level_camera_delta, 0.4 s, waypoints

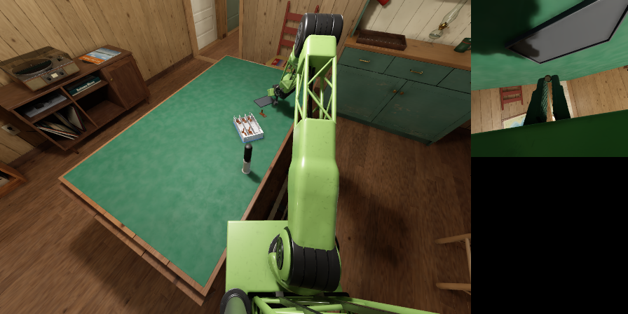R 258 725 1122, -21 60 77, -96 2 -28, 10. Base. Head 0 54. Camera 783, 0 81 59, 100 0 0

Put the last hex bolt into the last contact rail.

R475504463486454486490 B500500500
